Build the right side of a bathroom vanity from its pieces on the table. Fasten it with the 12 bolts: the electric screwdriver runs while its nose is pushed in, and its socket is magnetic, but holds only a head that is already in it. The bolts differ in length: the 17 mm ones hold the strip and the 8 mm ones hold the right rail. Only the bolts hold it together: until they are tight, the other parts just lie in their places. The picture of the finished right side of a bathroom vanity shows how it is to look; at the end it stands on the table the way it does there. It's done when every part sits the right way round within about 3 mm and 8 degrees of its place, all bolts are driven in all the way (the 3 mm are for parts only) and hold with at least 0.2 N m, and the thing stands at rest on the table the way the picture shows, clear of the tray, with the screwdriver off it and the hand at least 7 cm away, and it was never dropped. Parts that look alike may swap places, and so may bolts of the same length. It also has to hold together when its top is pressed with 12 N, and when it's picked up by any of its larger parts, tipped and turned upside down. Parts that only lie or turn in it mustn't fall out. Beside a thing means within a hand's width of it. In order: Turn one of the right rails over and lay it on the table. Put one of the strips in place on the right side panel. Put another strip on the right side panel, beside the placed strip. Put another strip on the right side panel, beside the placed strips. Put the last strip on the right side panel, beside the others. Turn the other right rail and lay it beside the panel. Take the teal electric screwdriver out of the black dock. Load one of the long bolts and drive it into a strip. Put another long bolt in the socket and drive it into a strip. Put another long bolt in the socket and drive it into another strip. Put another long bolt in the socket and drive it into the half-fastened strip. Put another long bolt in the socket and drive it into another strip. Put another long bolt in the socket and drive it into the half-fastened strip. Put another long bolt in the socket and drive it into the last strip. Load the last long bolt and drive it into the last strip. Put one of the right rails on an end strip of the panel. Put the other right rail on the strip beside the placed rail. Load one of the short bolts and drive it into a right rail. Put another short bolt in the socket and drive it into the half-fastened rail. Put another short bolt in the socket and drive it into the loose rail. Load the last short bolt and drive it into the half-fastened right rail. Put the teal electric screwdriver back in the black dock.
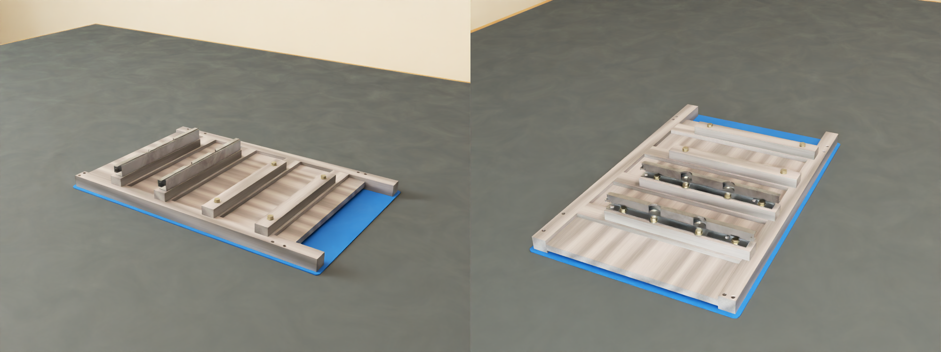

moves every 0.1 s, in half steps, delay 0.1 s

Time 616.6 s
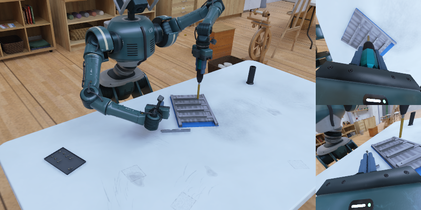C530 R507683565520512597598499480002e427661537 L555651594501600500548499412033e579585666

L420460453
L413460445500498500500
L413464445500496500500
L413466445e444474434
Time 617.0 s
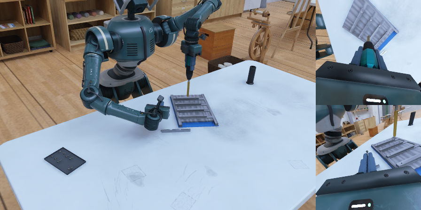C530 R507683565520512597598499480002e427661537 L535642582501600500550500413033e569577649

L411468446498498501500
L411470446498498501500
L417474452
L425478457500498500500e440488450
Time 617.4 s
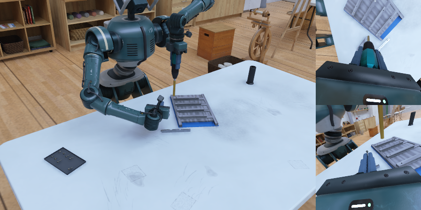C530 R507683565520512597598499480002e427661537 L519637572500600500551500414033e559574639

L441486468
L462496479497498499500
L481504488
L494510494
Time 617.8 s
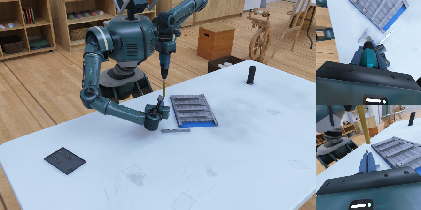C530 R507683565520512597598499480002e427661537 L508635566501600499552499415033e549572630

L499510498
L500506500
L502502499
hold
